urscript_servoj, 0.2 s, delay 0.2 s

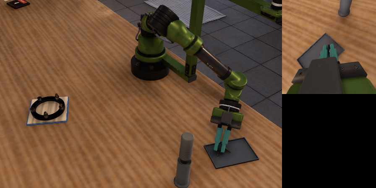R joints -57 58 51 105 -131 84 104, 91 508 21, 59 40 -70, 57 -82 0, 11. Camera 685 932 802, -44 -64 -63, -83 56 0
servoj([-0.9884, 1.0130, 0.8936, 1.8254, -2.2859, 1.4695, 1.8208])
rq_move(226)

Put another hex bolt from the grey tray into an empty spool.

servoj([-0.9541, 0.9770, 0.9214, 1.8465, -2.2434, 1.4694, 1.8058])
rq_move(254)
